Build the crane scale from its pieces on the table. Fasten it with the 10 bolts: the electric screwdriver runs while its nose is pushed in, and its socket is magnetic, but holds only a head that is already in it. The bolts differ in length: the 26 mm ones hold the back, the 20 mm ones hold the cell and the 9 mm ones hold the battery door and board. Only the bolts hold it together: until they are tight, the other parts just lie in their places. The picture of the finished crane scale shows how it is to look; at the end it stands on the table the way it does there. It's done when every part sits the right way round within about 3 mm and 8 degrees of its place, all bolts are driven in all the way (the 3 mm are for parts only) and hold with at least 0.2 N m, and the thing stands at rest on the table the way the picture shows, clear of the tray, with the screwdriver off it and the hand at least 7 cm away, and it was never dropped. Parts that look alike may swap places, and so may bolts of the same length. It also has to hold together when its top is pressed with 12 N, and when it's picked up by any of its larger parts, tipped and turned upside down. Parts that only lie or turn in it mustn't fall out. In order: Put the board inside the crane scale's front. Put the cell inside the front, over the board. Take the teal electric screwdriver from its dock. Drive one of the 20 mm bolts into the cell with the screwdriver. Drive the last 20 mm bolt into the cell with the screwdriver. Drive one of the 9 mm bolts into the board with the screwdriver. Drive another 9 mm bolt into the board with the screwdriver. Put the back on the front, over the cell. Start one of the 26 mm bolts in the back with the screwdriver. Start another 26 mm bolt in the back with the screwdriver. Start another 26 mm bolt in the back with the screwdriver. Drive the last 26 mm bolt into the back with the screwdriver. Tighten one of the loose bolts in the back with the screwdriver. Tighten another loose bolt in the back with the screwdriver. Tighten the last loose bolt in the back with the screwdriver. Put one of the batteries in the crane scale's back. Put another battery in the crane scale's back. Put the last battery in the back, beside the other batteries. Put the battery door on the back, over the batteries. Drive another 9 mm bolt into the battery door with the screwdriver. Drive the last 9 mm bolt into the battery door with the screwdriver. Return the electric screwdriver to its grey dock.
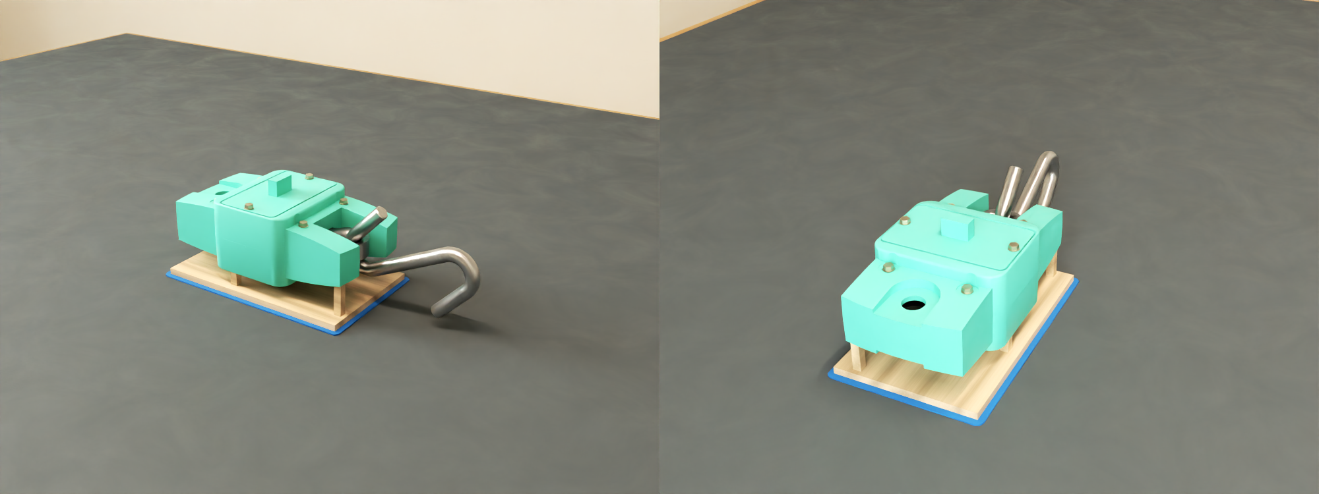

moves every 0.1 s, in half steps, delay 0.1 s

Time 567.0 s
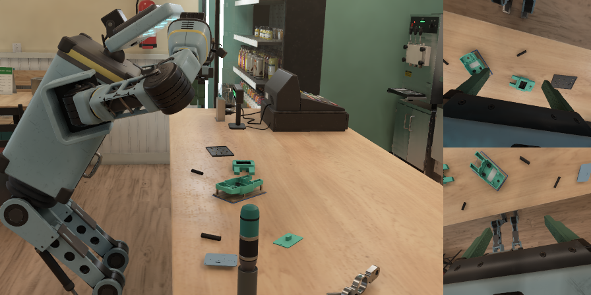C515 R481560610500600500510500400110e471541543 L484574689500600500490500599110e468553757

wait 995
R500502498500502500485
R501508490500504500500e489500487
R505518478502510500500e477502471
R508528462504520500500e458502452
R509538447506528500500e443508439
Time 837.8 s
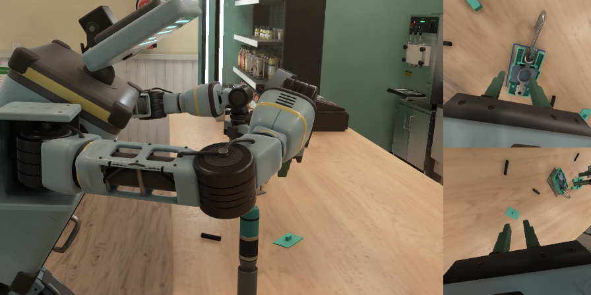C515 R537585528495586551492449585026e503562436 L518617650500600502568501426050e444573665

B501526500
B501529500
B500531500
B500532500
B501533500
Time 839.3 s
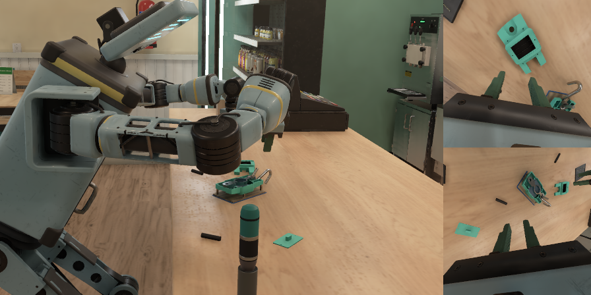C515 R533585586495586551492449585026e499562497 L515617708500600502567501426050e440573726

B501538500
B501537500
B501536500
B501534499
B501533499
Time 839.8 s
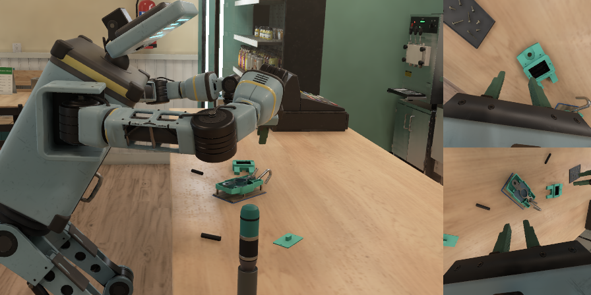C515 R532585605495586551492449585026e498562513 L514617727500600502567501426050e439573742

B501532500
B500530500
B500527500
B501525500
B501524500
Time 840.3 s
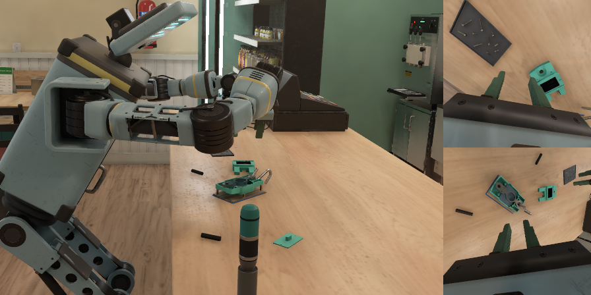C515 R531585622495586551492449586026e497562530 L513617744500600502567501426050e438573759

B500522500
B500519500
B500516500
B501513500
B501511500
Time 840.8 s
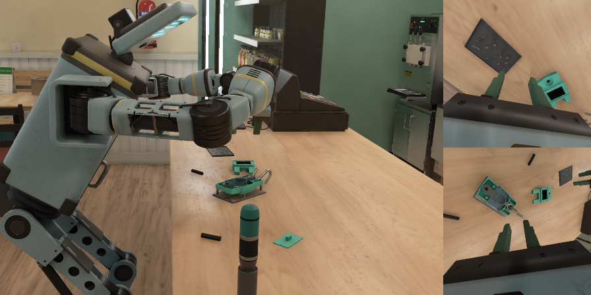C515 R530585633495586551492449586026e496562541 L512617755500600502567501426050e437573770

B500508500
B500505500
hold
hold
hold
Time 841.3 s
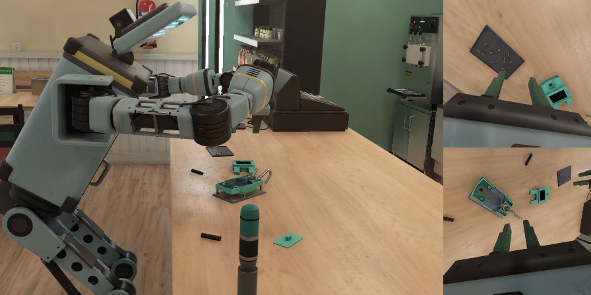C515 R530585637495586551492449586026e496562545 L512616759500600502567501426050e437573774

hold
hold
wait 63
R500500500500500500530
R499500492500498498500
R499498480498494496500
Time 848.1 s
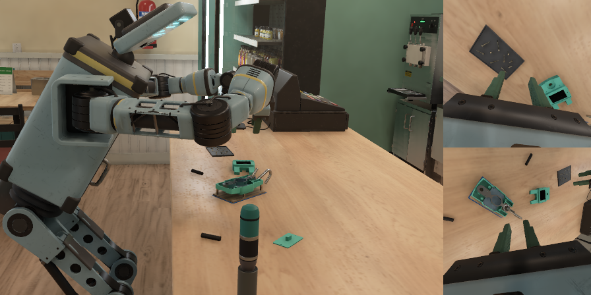C515 R530585637495586551492449585032e496562545 L512616759500600502567501426050e437573774

R495498462498488494500
R494498444495482490500
R493500420493476486500
R489498402493472482500
R491498396493468482500
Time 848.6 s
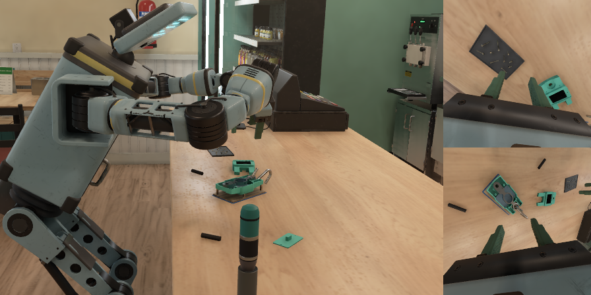C515 R529585624496588547476453585056e492562536 L512617759500600502567501426050e437573774

R493496396493466484500
R495498398491466485500
R495500398491466485500
R493502396491466487500
R493502396491466487500
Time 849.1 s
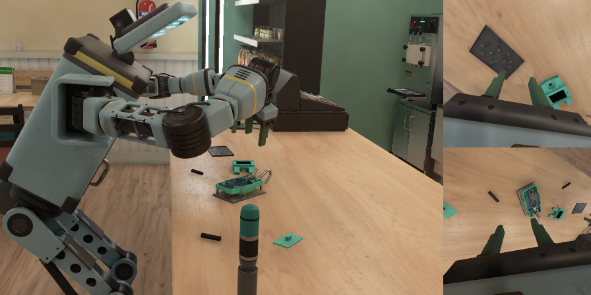C515 R527584595497592540444465575056e482562519 L512617759500600502567501426050e437573774

R493500396491466487500e455492453
R493500396491466487500
R491496396491464487500
R489492395491464489500
R489494395491464489500
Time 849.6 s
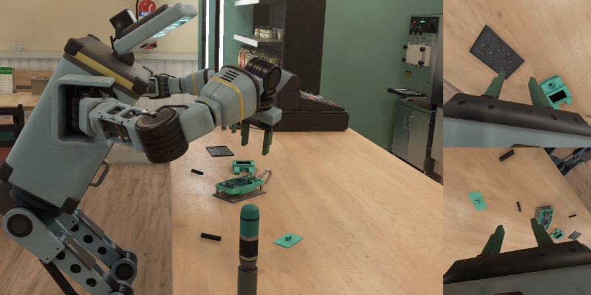C515 R525584566497595531418480554056e469561507 L512616759500600502567501426050e437574774

R491496396491464489500
R491498396489464491500
R495498394489464491500e462490478
R495500394491464491500
R491500394491464493500
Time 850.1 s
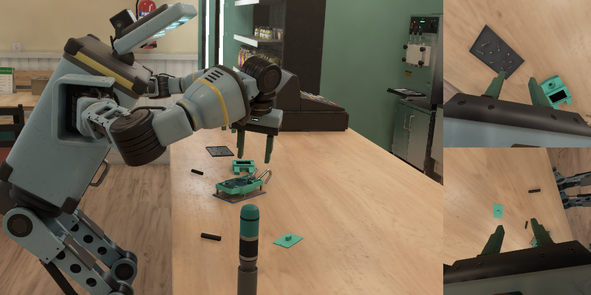C515 R522583534498598522402493521056e456560498 L512616759500600502567501426050e437573774

R489498395489464493500
R489492396489464493500
R491490400489462493500
R495494400490462495500
R497498398490464495500
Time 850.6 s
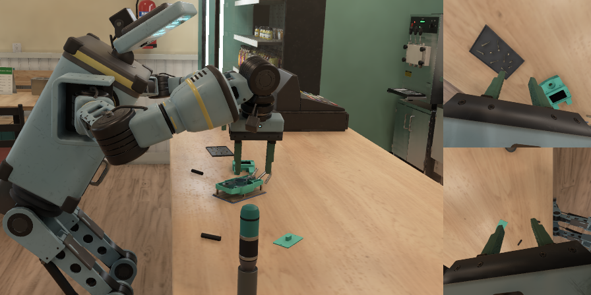C515 R519582506499599513401501486056e450559495 L512617759500600502567501426050e437573774

R495500396490464495500
R491498394490462497500
R491496396490462497500
R494496410490468497500
R497498426492474499500
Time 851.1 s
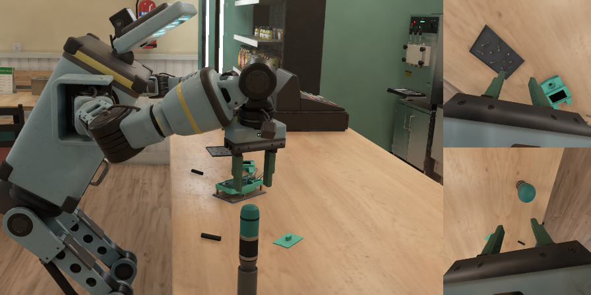C515 R518581480499600505410502456056e450558495 L512616759500600502567501426050e437573774

R501500448494480498500
R502500468494488498500
R501500484496494500500
hold
hold
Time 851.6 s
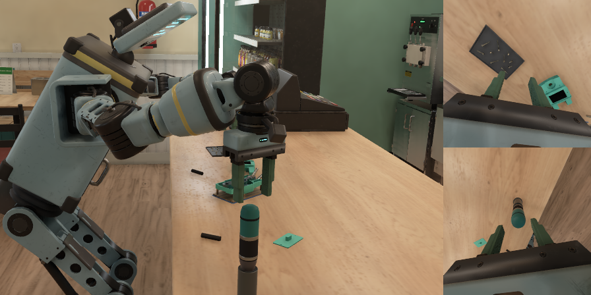C515 R517581467500600501418500442056e452556497 L512616759500600502567501426050e437573774

hold
hold
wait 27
R500502500
R500510498
R498520498
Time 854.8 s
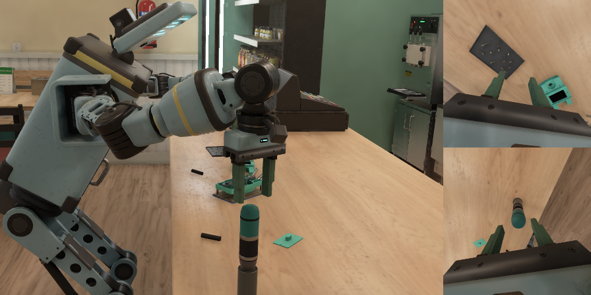C515 R517581467500600500418500442056e453556497 L512617759500600502567501426050e437573774

R498536498500500498500
R498548498
R496552500
R494552500
R498548500
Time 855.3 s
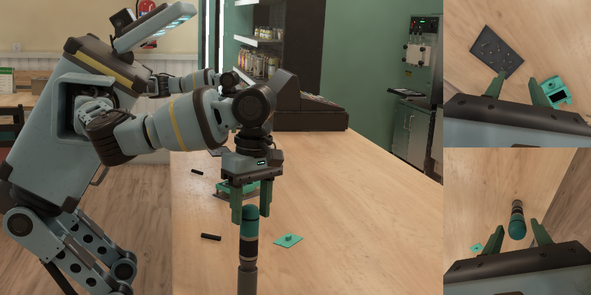C515 R516593467500600500418500442056e448560494 L512616759500600502567501426050e437573774

R500542500
R500538500
R500534498
R500524500
R500514500
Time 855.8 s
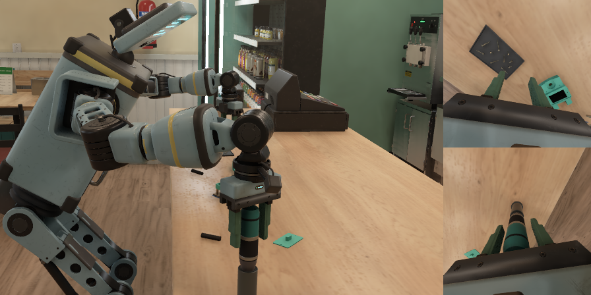C515 R516604466500600500418500442056e445562493 L512616759500600502567501426050e437573774

hold
hold
R500500500500500500460
R500500500500500500460
R500500500500500500460
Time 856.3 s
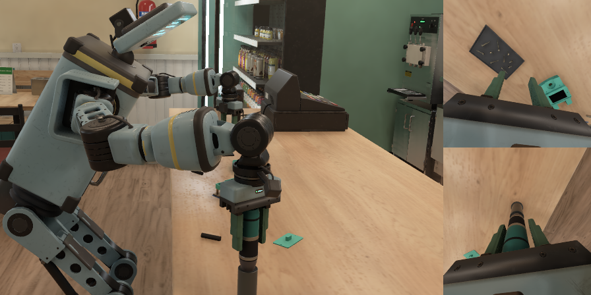C515 R516605466500600500418500442040e444562493 L512616759500600502567501426050e437573774

R498502498500500500463
hold
hold
hold
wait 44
R498498498 L500500500500498500460
